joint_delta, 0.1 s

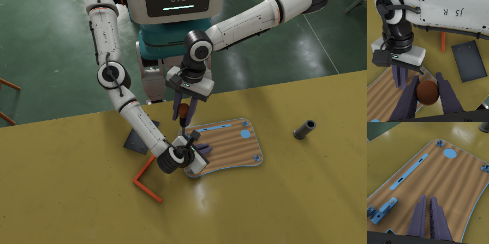R joints 74 1 -88 31 -59 80 -98, 527 48 27, -32 56 -76, 86 50 0, 8. L joints 116 14 -108 101 -83 62 -129, 468 -40 193, 29 -20 -94, -58 -82 0, 34. Torso joints 309. Base. Camera 806 -93 871, -43 7 -90, 16 99 0

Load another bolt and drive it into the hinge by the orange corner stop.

R498499499500498497501501 L518507522493527525484490 B500500500
